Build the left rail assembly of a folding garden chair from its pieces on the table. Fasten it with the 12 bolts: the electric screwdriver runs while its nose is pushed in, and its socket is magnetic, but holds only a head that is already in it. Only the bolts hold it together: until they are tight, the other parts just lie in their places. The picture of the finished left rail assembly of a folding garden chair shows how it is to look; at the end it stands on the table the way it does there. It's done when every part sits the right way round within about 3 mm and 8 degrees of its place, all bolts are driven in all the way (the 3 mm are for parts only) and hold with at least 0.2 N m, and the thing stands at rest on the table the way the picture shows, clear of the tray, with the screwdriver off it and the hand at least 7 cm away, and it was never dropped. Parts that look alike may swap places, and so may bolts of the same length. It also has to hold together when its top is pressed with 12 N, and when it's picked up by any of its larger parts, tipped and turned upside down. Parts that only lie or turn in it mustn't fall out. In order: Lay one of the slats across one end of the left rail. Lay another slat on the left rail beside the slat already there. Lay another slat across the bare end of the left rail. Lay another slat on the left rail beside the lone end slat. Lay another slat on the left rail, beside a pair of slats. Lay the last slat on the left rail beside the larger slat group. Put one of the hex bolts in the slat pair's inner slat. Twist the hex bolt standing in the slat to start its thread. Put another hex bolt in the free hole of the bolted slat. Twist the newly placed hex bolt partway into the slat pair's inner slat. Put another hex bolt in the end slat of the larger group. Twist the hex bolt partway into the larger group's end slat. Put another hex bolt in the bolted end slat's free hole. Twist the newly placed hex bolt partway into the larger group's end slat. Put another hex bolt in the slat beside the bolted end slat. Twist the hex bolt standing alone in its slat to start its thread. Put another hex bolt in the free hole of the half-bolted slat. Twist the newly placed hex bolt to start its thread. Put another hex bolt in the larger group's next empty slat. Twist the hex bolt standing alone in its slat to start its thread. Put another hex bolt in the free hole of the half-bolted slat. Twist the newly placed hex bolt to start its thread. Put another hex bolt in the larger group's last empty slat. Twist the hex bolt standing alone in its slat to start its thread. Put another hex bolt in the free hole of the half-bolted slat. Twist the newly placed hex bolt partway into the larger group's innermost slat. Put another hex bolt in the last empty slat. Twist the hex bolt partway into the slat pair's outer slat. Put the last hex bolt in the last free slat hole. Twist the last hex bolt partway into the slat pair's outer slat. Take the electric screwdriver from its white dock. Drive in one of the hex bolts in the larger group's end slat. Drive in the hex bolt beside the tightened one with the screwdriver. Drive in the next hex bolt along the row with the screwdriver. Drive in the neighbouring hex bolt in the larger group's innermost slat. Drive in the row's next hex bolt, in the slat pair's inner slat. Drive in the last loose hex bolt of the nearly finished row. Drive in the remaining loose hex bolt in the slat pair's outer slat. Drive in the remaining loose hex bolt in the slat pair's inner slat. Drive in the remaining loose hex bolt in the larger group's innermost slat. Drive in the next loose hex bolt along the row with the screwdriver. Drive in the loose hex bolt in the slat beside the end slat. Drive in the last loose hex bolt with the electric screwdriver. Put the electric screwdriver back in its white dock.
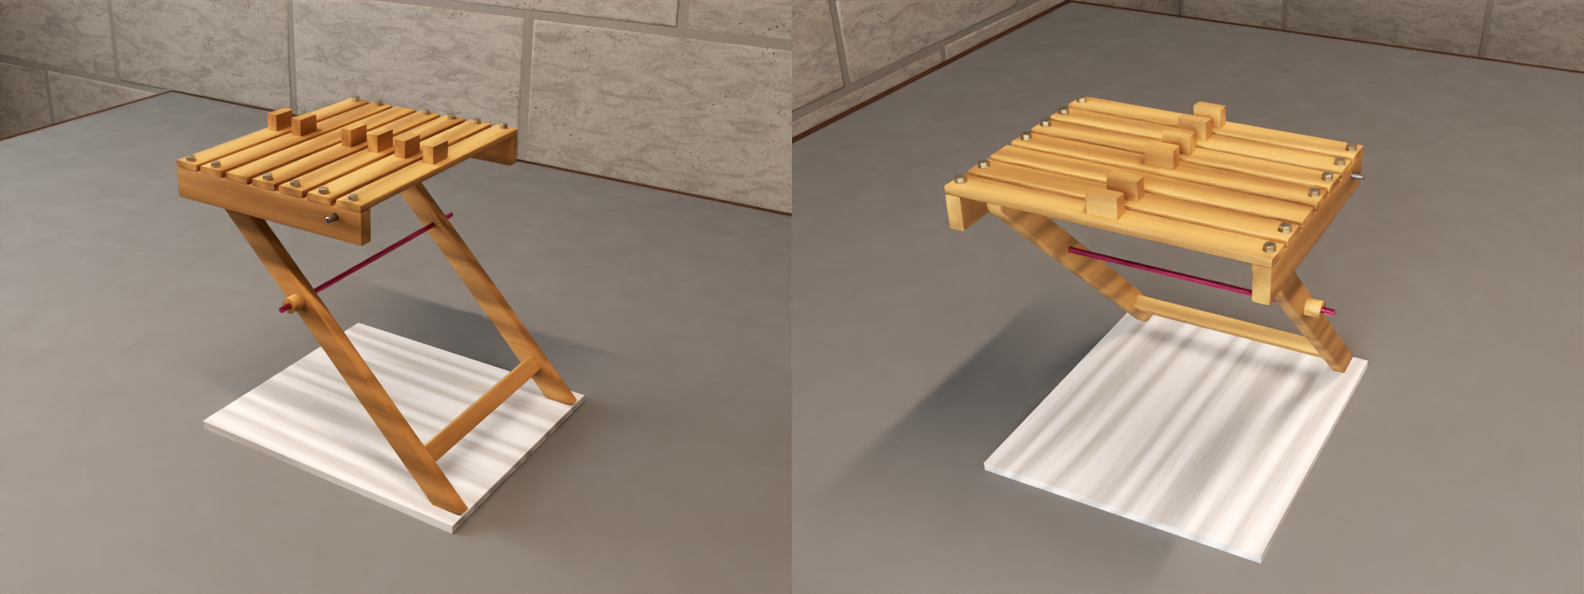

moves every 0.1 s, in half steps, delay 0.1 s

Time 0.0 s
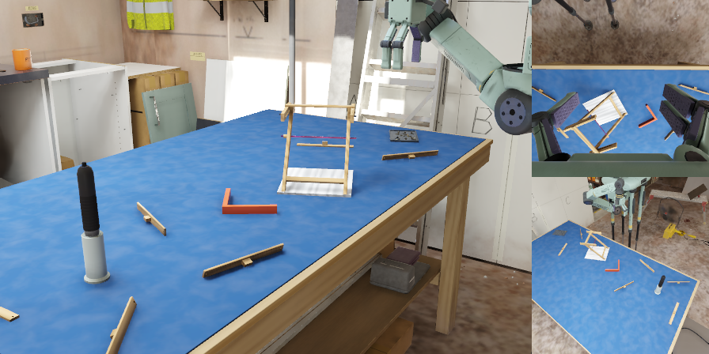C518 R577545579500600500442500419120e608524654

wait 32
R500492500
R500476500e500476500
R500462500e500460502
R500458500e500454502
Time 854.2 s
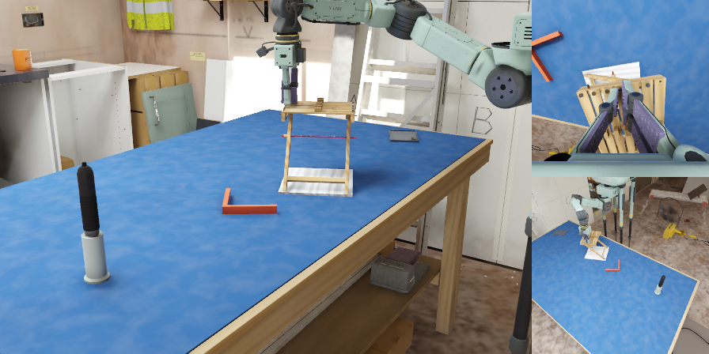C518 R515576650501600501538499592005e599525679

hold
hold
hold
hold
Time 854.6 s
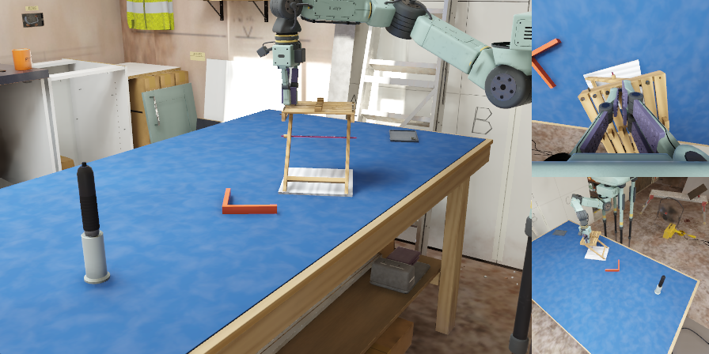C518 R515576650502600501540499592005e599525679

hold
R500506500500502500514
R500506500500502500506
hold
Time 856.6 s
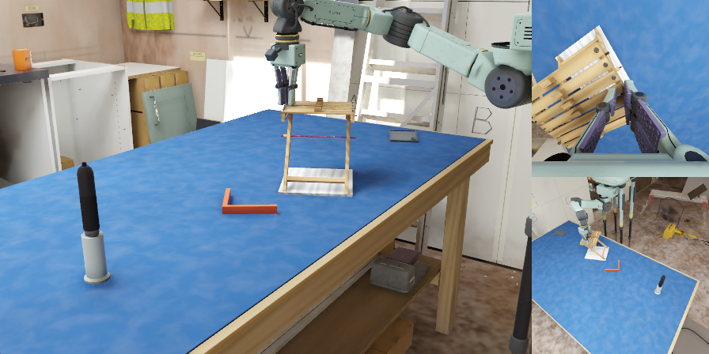C518 R515576651501600501414500552012e597533682

R496500502500430500500
R496500500500430500500
R496502500502430500500
R496502500502430500500
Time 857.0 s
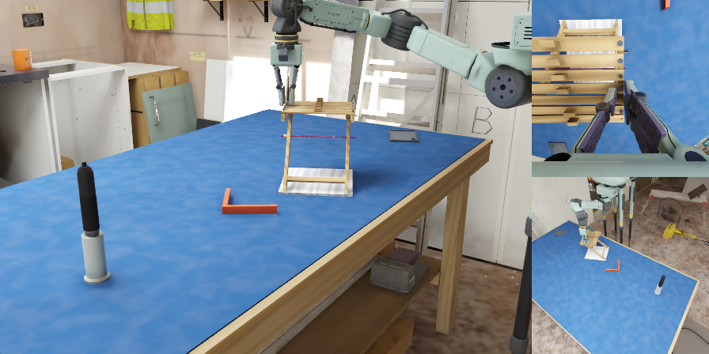C518 R514576652500600502400500509012e597534682

R498500500500444500500
R498498500500464500488
R500500502500484500500
R500500500
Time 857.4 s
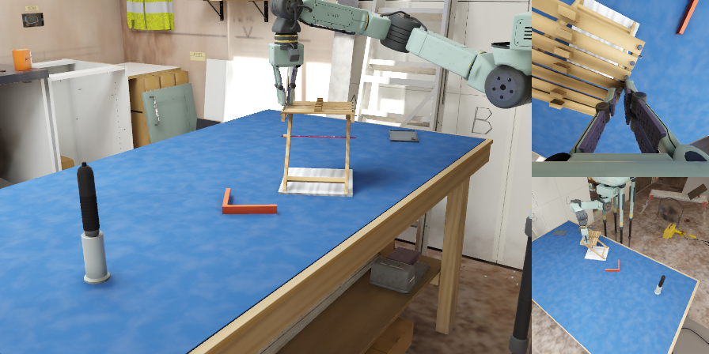C518 R513576652499600502403500474010e596536682

hold
R500502500
hold
R500504500
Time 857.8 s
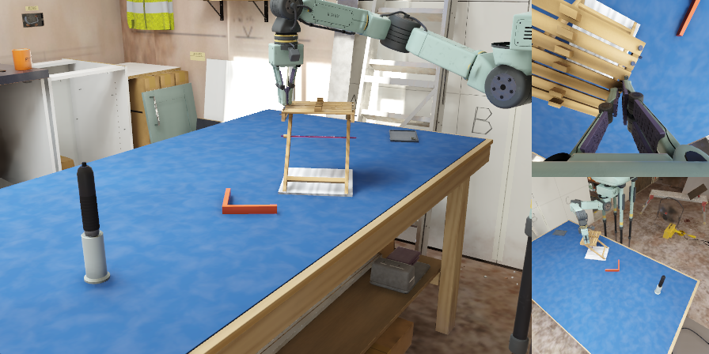C518 R513576652499600502404499473005e596536682

hold
hold
R502504500500522500500
R504504502500552500500
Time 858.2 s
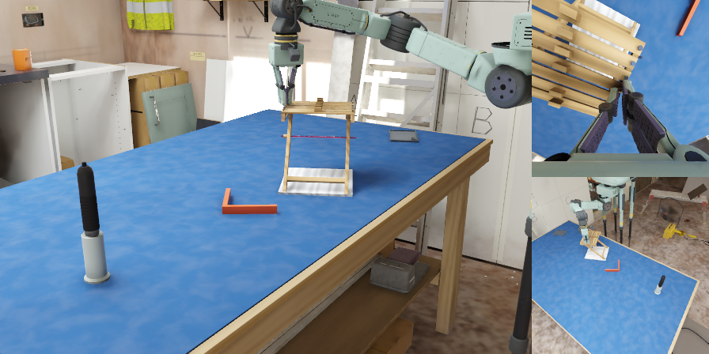C518 R514576652499600502402499479005e596536682

R504504500500572500500
R506504500500578498500
R506504500500580498500
R504504498500580500500
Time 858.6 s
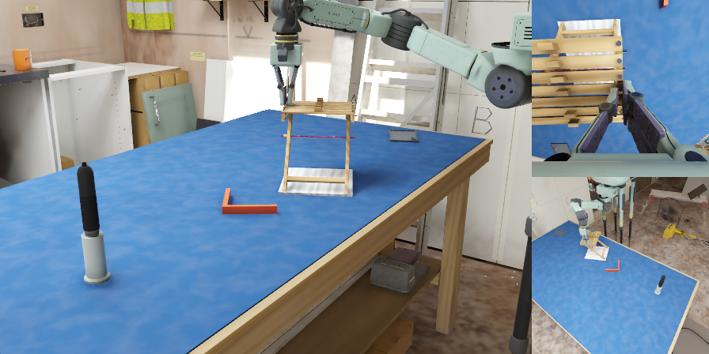C518 R514576652500600502403499525005e597534682

R504504498500578500500
R504504498500580498500
R504506498500578498500
R504506498500580500500
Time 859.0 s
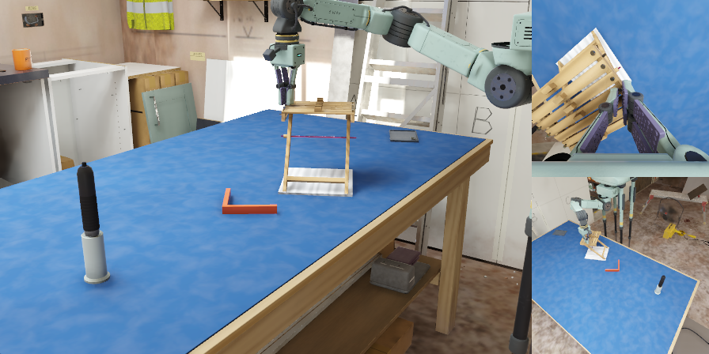C518 R515576651501600501437500578005e597531681

R504504496500578500500
R502504496500580498500
R502506496500578498500
R502506496500578498500
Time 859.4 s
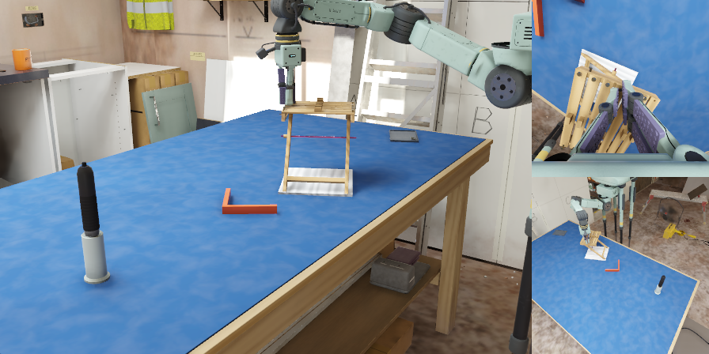C518 R515576650502600501482499598005e598529681

R502506496500578498500
R500504496500578498500
R500502498500556498500
R502498498500526500500
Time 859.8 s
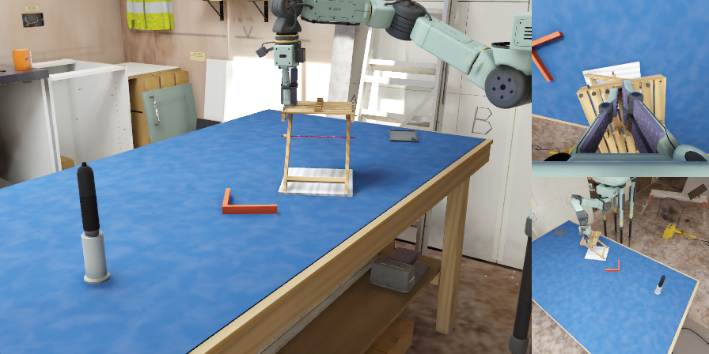C518 R515576650502600500539499592005e598526679

R502498500
hold
hold
hold
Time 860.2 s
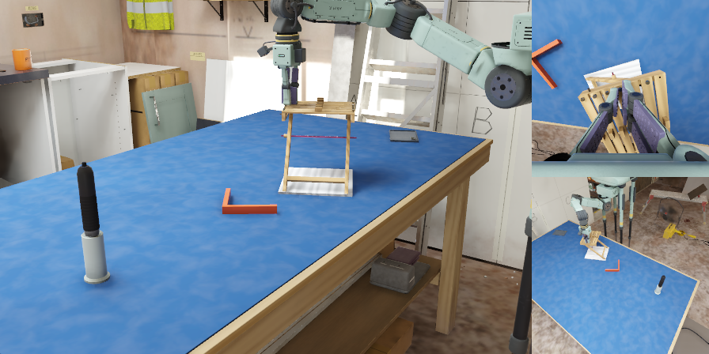C518 R515576650502600500541499591005e599526679

hold
hold
hold
hold
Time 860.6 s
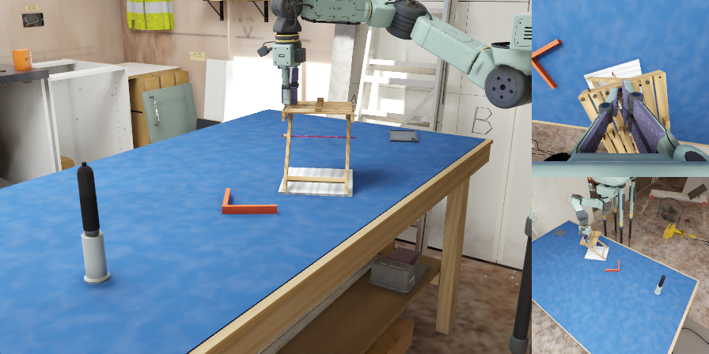C518 R515576650502600500541499591005e599526679

hold
R500500500
Re494514504
R500500500500500500514
